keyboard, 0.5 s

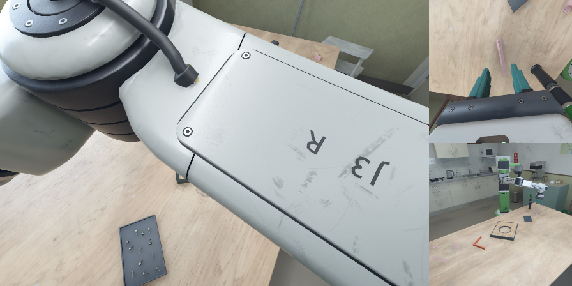R -272 392 -110, 1 100 0, 100 -1 -7, 45. Base. Head -25 52. Camera 548, 0 79 62, 100 0 0

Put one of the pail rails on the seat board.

> f62 w1
